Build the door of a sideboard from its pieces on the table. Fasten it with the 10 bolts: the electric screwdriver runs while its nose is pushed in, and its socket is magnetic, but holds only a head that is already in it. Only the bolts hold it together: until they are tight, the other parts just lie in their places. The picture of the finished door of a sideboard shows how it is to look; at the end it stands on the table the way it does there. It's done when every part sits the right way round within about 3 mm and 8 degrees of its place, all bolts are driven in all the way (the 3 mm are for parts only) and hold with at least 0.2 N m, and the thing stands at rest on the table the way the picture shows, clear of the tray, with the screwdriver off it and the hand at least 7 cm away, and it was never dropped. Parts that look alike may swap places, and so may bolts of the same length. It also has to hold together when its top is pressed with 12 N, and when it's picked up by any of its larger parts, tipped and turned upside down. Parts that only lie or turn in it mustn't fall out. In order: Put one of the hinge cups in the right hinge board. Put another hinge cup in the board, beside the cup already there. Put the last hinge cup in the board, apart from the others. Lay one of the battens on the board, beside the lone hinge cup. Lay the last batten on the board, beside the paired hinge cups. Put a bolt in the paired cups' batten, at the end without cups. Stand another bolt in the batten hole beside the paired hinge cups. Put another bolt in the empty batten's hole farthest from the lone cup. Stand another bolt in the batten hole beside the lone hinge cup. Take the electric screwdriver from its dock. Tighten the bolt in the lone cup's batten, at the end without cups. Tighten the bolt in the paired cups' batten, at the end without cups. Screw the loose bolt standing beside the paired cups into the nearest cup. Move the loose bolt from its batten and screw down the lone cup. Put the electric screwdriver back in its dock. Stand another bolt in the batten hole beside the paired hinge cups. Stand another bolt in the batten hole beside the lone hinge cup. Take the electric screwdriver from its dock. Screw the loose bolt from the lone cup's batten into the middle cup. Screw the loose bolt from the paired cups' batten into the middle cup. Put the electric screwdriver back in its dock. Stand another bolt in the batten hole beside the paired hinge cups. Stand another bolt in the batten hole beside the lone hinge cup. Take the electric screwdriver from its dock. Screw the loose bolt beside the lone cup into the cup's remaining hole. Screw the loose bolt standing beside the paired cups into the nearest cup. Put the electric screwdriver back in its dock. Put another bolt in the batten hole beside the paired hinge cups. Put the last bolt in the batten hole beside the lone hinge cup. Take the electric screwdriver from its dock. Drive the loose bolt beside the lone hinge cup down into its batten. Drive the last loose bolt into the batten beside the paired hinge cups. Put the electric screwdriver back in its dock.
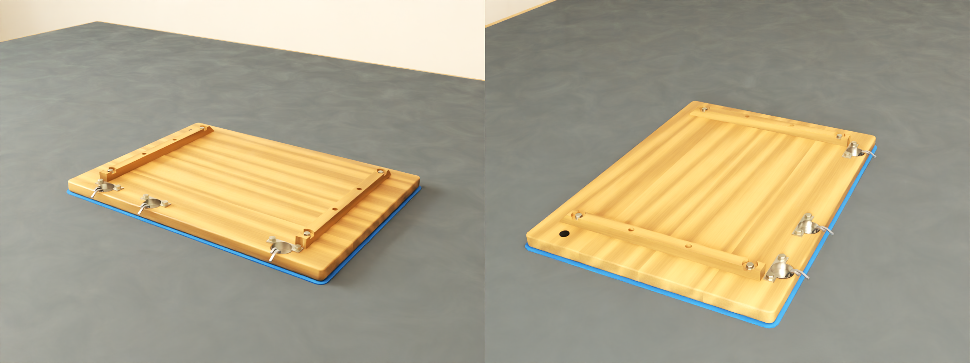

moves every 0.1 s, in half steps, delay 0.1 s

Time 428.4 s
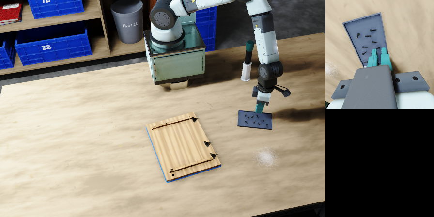C545 R589784521493600502524500597011e571662565

hold
hold
R500500500
hold
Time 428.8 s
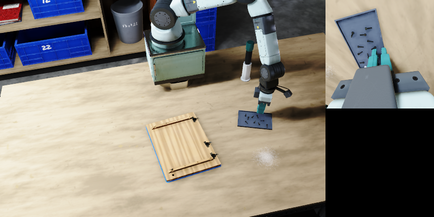C545 R591786522493600502524500597011e572663566

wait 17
R501500498
R504502491
R506502482
R512504473500498500500
R517508467
